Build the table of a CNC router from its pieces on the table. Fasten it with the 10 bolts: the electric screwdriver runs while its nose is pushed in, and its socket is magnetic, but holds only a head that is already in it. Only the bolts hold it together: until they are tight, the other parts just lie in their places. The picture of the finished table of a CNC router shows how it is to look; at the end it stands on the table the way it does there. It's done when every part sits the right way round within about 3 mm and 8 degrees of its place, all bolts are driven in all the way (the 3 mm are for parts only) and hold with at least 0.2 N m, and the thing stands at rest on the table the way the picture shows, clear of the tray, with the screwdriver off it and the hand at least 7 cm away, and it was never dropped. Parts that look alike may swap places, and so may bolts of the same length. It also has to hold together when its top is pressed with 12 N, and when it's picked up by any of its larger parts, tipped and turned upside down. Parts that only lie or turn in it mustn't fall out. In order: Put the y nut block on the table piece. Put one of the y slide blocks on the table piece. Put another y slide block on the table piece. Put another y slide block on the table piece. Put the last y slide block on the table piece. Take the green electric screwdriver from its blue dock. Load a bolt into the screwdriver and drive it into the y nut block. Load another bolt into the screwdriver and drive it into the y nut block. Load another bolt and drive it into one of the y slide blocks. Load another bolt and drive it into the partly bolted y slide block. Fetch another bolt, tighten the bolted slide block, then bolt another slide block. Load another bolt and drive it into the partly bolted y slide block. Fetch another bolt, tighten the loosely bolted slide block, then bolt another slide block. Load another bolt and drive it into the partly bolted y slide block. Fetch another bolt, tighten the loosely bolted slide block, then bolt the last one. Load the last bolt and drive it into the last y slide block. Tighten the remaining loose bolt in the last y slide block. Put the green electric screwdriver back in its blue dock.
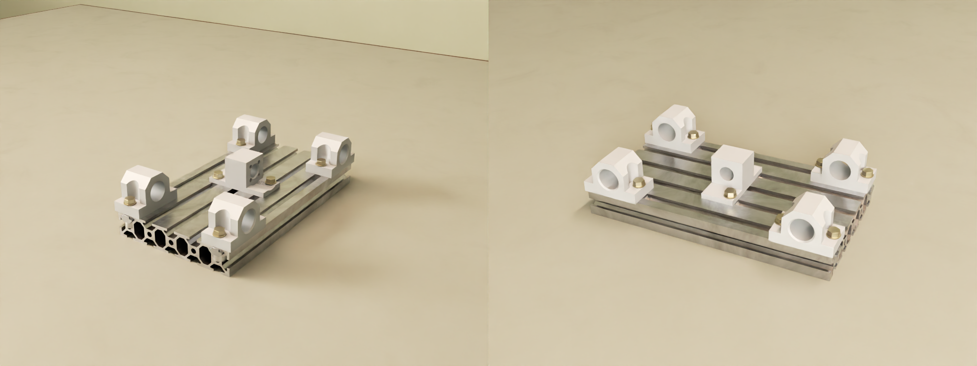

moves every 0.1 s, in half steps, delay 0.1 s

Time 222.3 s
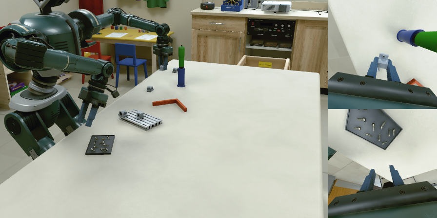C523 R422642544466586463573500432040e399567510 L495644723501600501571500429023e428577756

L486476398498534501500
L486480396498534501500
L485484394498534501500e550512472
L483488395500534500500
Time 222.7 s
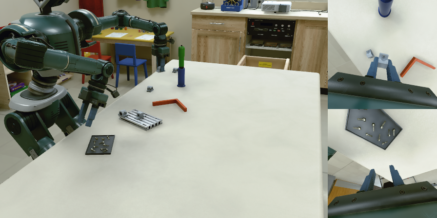C523 R422642544466586463573500432040e399567510 L492639700500600500550500413023e436580752

L482490397500536500500e559512462
L483494395498536501500
L485496394498534501500
L483502393499534498500
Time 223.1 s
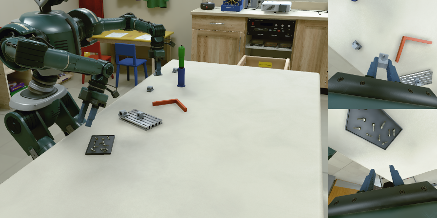C523 R422642544465586463573500432040e399566510 L489637678500600500525500403023e449583744

L485506394499536498500e563514432
L483510395500536500500
L483514395500534500500
L483518395498534501500
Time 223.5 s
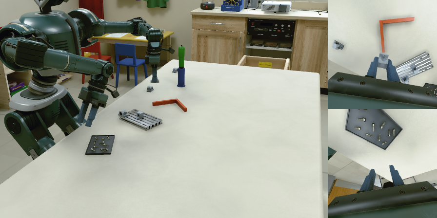C523 R422642544466586463573500432040e399567510 L485639655500600500499500400023e463587729

L482520397498536501500
L482520397499534498500
L483520395499534498500e531512404
L486522396497534500500
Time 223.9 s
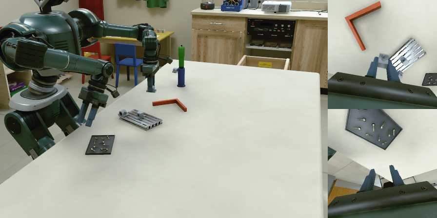C523 R422642544466586463573500432040e399567510 L482643632500600500473500404023e473591709

L486522396499534498500
L484522397500534500500
L484522397500534500500
L484526400497534500500
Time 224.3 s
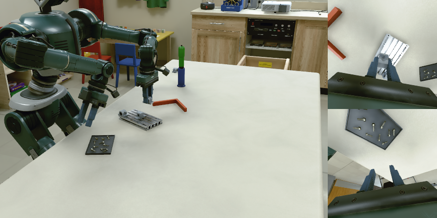C523 R422642544466586463573500432040e399567510 L479648610499600500449500414023e477594687

L484530408497532500500
L488544434499522498500
L494554460499512498500
L498550483
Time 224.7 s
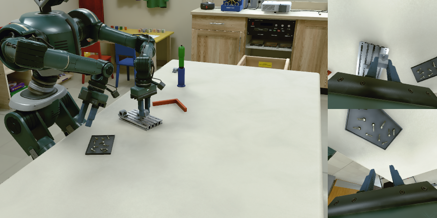C523 R422642544466586463573500432040e399567510 L476656593500600500433500426023e475597668

L499536496500502500500
L500518500
L500506500
hold
